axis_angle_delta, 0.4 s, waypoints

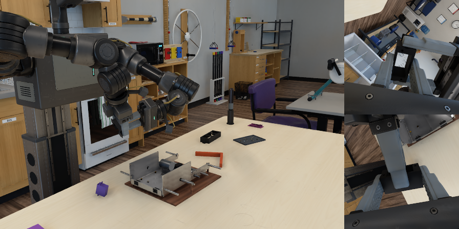R 452 -90 291, -36 42 -83, 84 -24 -49, 59. L 453 -80 288, -41 -88 -25, 36 -41 84, 27. Base. Camera 1217 -822 602, -58 77 -26, 80 60 -2

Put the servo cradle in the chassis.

right position: 0.0 0.0 0.1; rotation: -0.42 0.07 -0.91 0.1; gripper: 7.3
left position: -0.1 0.0 -0.1; rotation: 0.81 -0.55 0.20 0.1; gripper: 0.1
